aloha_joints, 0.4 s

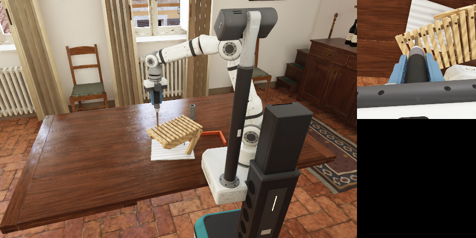R joints -58 15 95 0 70 44, 327 422 325, 0 0 -100, 24 -97 0, 31. Torso joints 455. Base. Camera -795 508 874, 85 -15 -50, -18 -98 0
[-1.006, 0.262, 1.664, 0.001, 1.219, 0.768, 0.28, 0.455, 0.000, 0.000, 0.000]

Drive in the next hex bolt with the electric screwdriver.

[-1.013, 0.261, 1.649, -0.002, 1.234, 0.775, 0.00, 0.455, 0.000, 0.000, 0.000]
